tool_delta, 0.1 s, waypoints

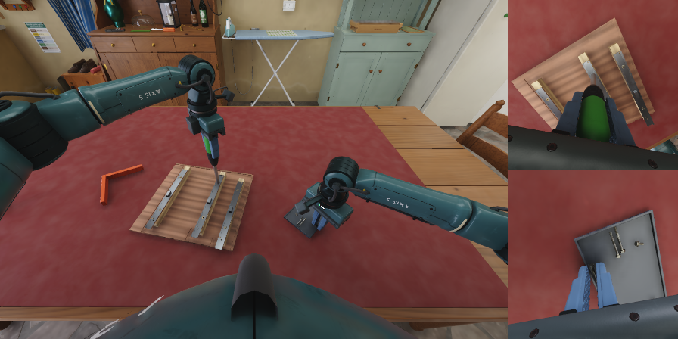R 187 513 295, 0 100 2, -60 -1 80, 11. L -121 358 439, 1 100 -1, 59 -1 -81, 31. Base. Head 0 45. Camera 532, 0 71 71, 100 0 0

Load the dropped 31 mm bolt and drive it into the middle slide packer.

R500500500500500500497 L499499506500500500470 B500500500 E501500
